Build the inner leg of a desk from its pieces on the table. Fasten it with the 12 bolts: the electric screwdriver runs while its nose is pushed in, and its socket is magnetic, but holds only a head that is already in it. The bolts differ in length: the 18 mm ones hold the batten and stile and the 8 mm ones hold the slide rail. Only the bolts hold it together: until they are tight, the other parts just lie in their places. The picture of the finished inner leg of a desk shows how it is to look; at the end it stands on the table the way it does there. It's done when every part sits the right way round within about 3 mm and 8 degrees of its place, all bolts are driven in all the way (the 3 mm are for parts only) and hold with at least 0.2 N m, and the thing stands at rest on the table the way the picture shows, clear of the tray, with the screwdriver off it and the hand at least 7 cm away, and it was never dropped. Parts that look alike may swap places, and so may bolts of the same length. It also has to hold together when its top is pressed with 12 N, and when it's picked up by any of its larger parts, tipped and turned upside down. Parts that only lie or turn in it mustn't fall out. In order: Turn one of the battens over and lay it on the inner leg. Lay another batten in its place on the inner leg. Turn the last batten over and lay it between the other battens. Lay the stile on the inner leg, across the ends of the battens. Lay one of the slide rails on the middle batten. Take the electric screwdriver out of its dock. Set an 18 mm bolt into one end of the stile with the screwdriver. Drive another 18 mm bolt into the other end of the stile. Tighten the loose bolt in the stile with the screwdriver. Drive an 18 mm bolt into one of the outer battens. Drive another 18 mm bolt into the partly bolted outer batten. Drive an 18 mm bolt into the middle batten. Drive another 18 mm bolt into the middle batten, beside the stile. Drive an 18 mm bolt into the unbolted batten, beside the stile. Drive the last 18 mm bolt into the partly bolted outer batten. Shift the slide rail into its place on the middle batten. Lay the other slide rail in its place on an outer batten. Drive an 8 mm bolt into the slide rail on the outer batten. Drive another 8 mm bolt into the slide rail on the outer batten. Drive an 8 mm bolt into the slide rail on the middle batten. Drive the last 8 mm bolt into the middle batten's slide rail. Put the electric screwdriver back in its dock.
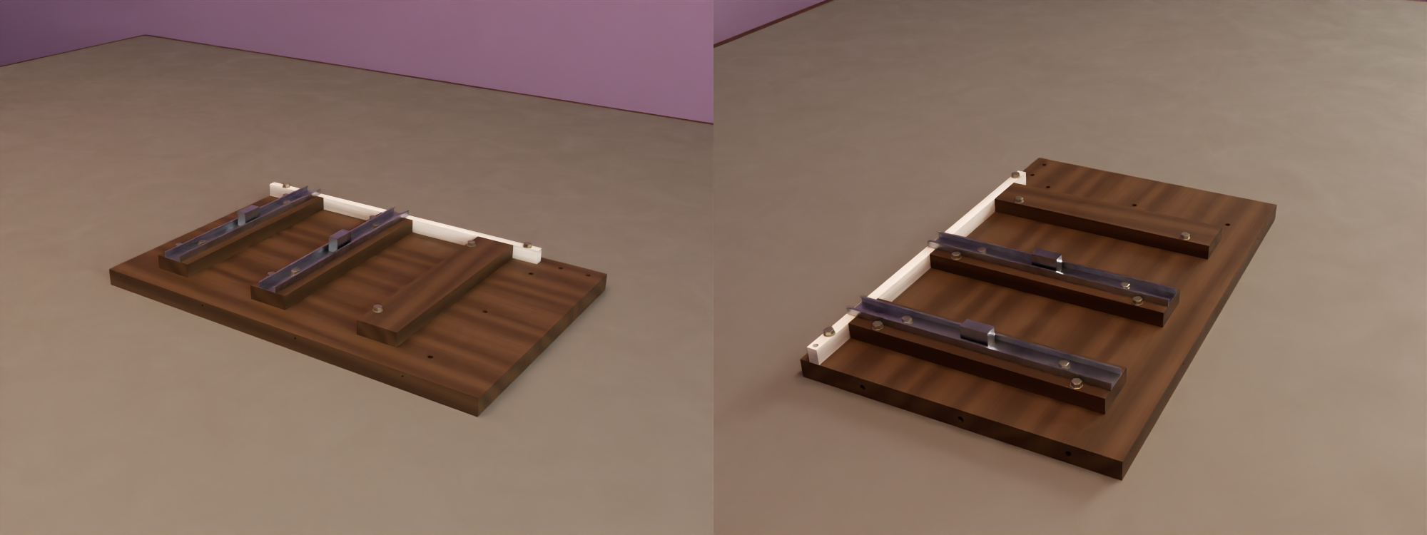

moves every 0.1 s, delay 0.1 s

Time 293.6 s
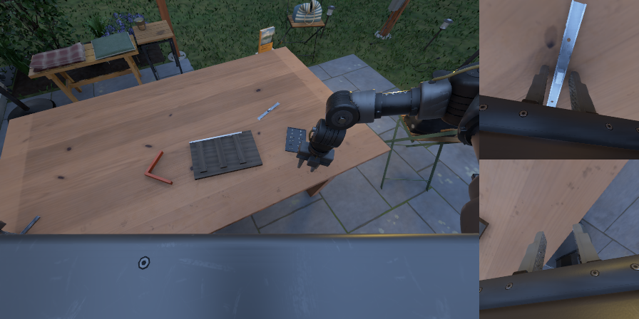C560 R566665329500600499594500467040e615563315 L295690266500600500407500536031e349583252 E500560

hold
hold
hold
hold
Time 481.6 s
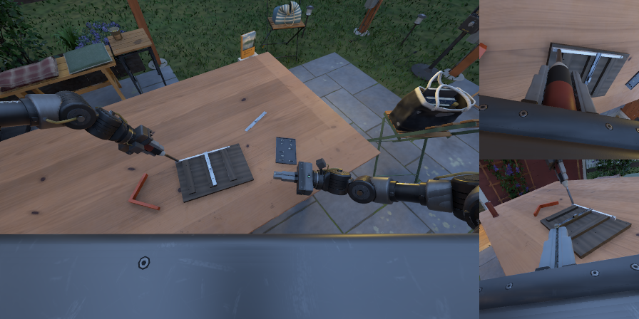C560 R532656317402509516516501599002e636601277 L421659344539591514585458531032e364558293 E500560

R488505502 L503483499
R476509505 L509480497
R464512508 L517476494499500502500
R457514509 L529480492498500504500e513484516
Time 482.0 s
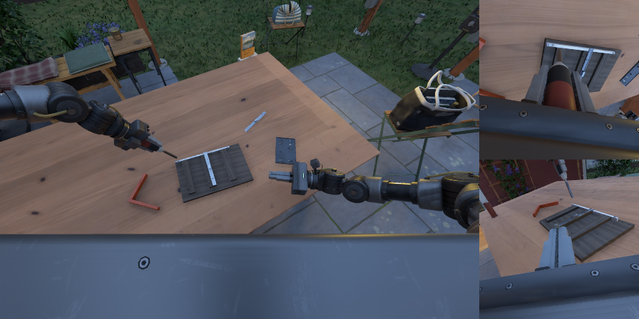C560 R526659319402509516516501599002e631604280 L422650344539591514585459531032e362554292 E500560

R455515508e466523515 L539486490498500506500
R456515508 L544489488498500507500
R460514506 L544490486497500507500e533488531
R470509505 L545488487497500506500
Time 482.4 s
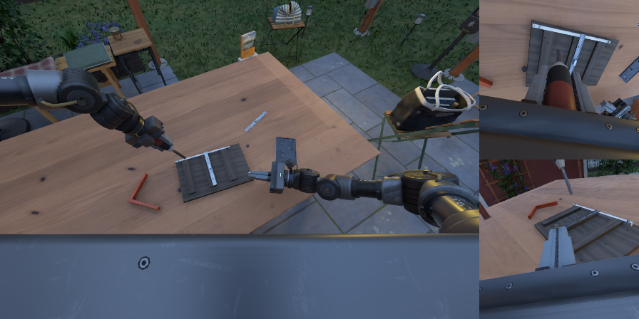C560 R507665322402509515516501599002e617614286 L437643340531594512588467533032e370549301 E500560

R481506503 L544491486497500506500
R491503501 L545490487498501507500
L546488488498501507500e553485529
L546488488497500506500
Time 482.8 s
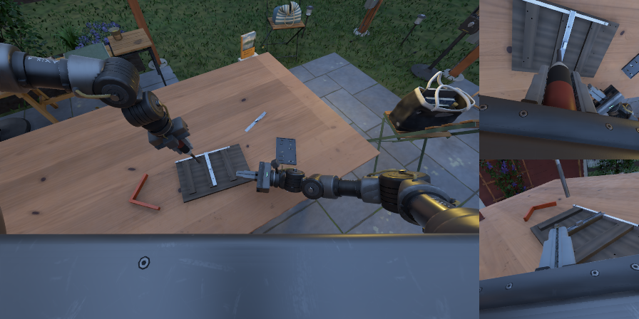C560 R498668324402509516516500599002e609618288 L456640334522597508591476533032e389545315 E500560

L545489486497500506500
L544489486498500507500e561486517
L543490487498500507500
L544490488498500506500
